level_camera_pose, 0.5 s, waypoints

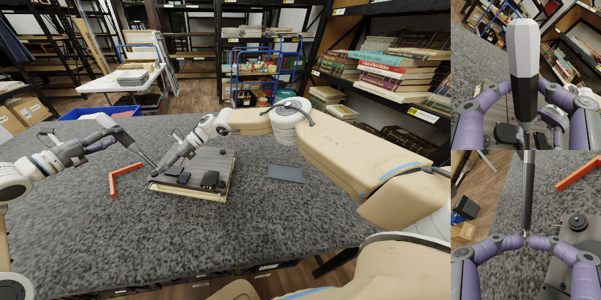R -225 384 350, -74 47 -48, -20 53 82, 5, tips 0 -11 130, 0 11 130. L -339 261 398, 50 6 86, 60 -74 -30, 25, tips 0 20 145, 0 -22 146. Base. Head -28 39. Camera 1271, 0 63 77, 100 0 0
R444596337426547452480553582005t500500500i500500500 L415565349550506586560426470025t500500500i500500500 B500500500 E500500

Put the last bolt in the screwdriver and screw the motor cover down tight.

R445598336426547452480553582005 L415565349550505586560426470010t500471486i500544474
